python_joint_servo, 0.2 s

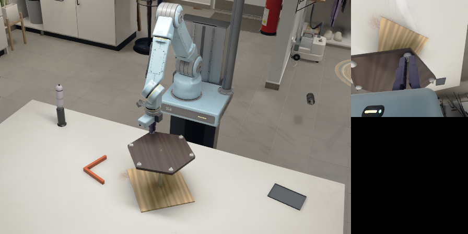R joints 7 32 8 117 -16 39 -81, 499 -2 220, -4 1 -100, -97 25 4, 6. Torso joints 590. Base. Camera 1850 564 1266, -79 -27 -56, -36 93 6
arm.servo_j([0.117, 0.552, 0.138, 2.042, -0.282, 0.687, -1.412])
arm.gripper.move(0.006)
torso.move(0.590)
base.move(0.000, 0.000, 0.000)

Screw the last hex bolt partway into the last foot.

arm.servo_j([0.019, 0.551, 0.003, 2.040, -0.126, 0.686, -1.098])
arm.gripper.move(0.000)
torso.move(0.587)
